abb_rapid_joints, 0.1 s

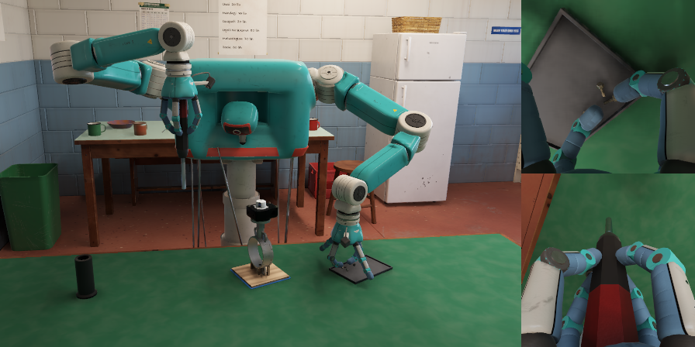R joints 90 53 -60 108 105 -101 86, 403 -161 388, -2 1 -100, 98 -17 -2, 21, tips 0 -17 123, 18 0 122, 0 18 123, -16 0 123. L joints 52 52 -79 98 -115 68 -2, 406 262 16, 0 1 -100, 46 -89 -1, 18, tips 0 16 111, 94 0 110, 0 -16 111, -96 0 108. Torso joints 502. Base. Camera 1522 -62 587, -96 8 -27, 8 100 1
T_ROB_R: MoveAbsJ [89.6,53.4,-59.8,108.5,105.0,-101.1,86.4], vmax, fine, tool0;
T_ROB_R: g_MoveTo 21.0;
T_ROB_R: Set_thumb [0.0,-16.8,122.7];
T_ROB_R: Set_index [18.1,0.0,122.4];
T_ROB_R: Set_middle [0.0,17.6,122.6];
T_ROB_R: Set_ring [-16.3,0.0,122.8];
T_ROB_L: MoveAbsJ [51.6,51.7,-79.0,98.1,-114.6,67.8,-2.0], vmax, fine, tool0;
T_ROB_L: g_MoveTo 18.3;
T_ROB_L: Set_thumb [0.0,15.8,110.8];
T_ROB_L: Set_index [94.1,0.0,110.4];
T_ROB_L: Set_middle [0.0,-15.8,110.9];
T_ROB_L: Set_ring [-96.3,0.0,108.5];
Set_torso [502.1];
Set_base [0.0,0.0,0.0];

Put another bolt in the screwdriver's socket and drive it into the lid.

T_ROB_R: MoveAbsJ [89.7,53.4,-59.7,108.4,105.0,-101.2,86.5], vmax, fine, tool0;
T_ROB_R: g_MoveTo 6.2;
T_ROB_R: Set_thumb [-1.0,4.2,109.8];
T_ROB_R: Set_index [-10.9,3.0,103.4];
T_ROB_R: Set_middle [-3.0,-13.4,101.6];
T_ROB_R: Set_ring [14.7,3.0,101.8];
T_ROB_L: MoveAbsJ [51.4,51.5,-79.2,97.9,-114.9,67.6,-2.1], vmax, fine, tool0;
T_ROB_L: g_MoveTo 18.4;
T_ROB_L: Set_thumb [0.0,16.0,110.8];
T_ROB_L: Set_index [97.0,0.0,107.6];
T_ROB_L: Set_ring [-96.1,0.0,108.5];
Set_base [0.1,0.0,0.0];
